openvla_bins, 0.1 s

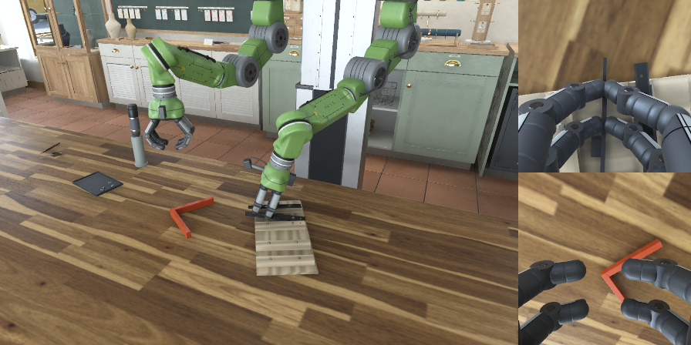R -247 -70 1050, 2 89 46, 100 -1 -2, 26, tips 18 -21 131, 18 21 131, -18 21 130, -18 -22 130. L 8 103 1008, -31 83 47, 12 -45 88, 0, tips 18 5 146, 18 -6 146, -18 -8 146, -18 7 146. Base. Camera 589, -1 -89 -46

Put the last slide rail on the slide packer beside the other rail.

128 128 128 128 128 128 53 128 128 128 128 128 128 128 128 128 128 128 128 128 124 126 128 128 128 0 128 128 128 128 128 128 128 128 128 128 128 128 128 128 128
